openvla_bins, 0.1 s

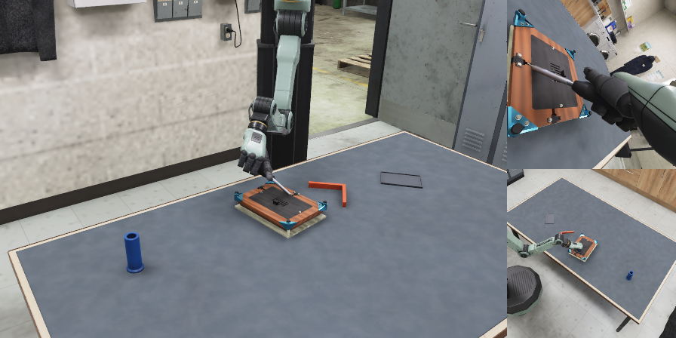R -23 34 1621, -35 90 26, 1 28 -96, 0, tips 81 114 94, 28 40 87, 7 37 71, -16 37 60. Base. Camera 836, 1 -90 -44

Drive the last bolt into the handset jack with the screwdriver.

131 124 125 131 124 136 0 128 128 128 128 128 128 128 128 128 128 128 128 128 128 128
